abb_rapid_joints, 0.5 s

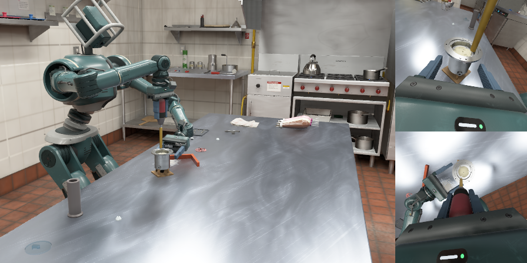R joints 93 40 -79 98 -84 102 -101, 466 -168 242, -1 3 -100, -34 -94 -2, 35. L joints 61 13 -88 67 -34 37 -92, 480 -146 73, -8 -95 -29, -100 8 1, 84. Torso joints 350. Base. Camera 1100 -1589 553, -31 92 -24, 95 32 1
T_ROB_R: MoveAbsJ [93.3,40.1,-78.9,98.0,-83.8,101.5,-101.4], vmax, fine, tool0;
T_ROB_R: g_MoveTo 35.5;
T_ROB_L: MoveAbsJ [61.1,13.2,-87.8,66.7,-33.9,36.9,-91.6], vmax, fine, tool0;
T_ROB_L: g_MoveTo 84.2;
Set_torso [350.4];
Set_base [0.0,0.0,0.0];

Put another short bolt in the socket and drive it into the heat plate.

T_ROB_R: MoveAbsJ [93.4,40.1,-78.8,98.0,-83.7,101.6,-101.3], vmax, fine, tool0;
T_ROB_R: g_MoveTo 0.0;
T_ROB_L: MoveAbsJ [60.1,5.6,-88.0,59.6,-35.1,35.8,-92.2], vmax, fine, tool0;
